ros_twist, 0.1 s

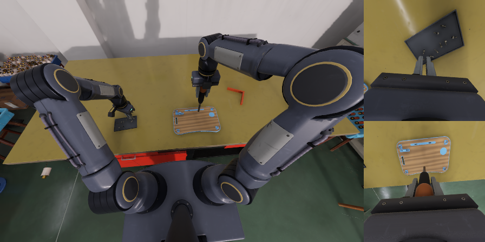R 444 -140 277, 0 0 -100, 0 -100 0, 34. L 500 295 50, -1 0 -100, 46 89 0, 8. Base. Camera 41 -6 719, 51 -5 -86, -9 -100 0

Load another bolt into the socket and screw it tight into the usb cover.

right_twist: {linear: {x: 0.000, y: 0.000, z: 0.000}, angular: {x: 0.00, y: 0.00, z: 0.00}}
right_gripper: {position: 0.024}
left_twist: {linear: {x: -0.001, y: -0.003, z: -0.029}, angular: {x: 0.00, y: 0.00, z: -0.13}}
left_gripper: {position: 0.009}
cmd_vel: {linear: {x: 0.000, y: 0.000}, angular: {z: 0.00}}
